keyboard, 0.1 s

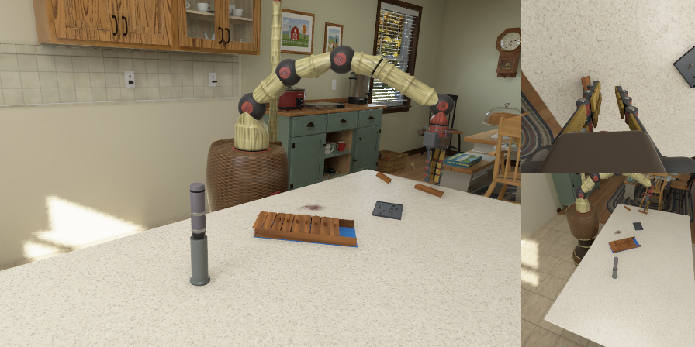R 682 384 1384, 0 100 0, -92 0 -40, 28. Base. Camera 474, 0 27 96, 100 -2 0

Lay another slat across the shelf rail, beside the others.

> d13 f5 w10 q1
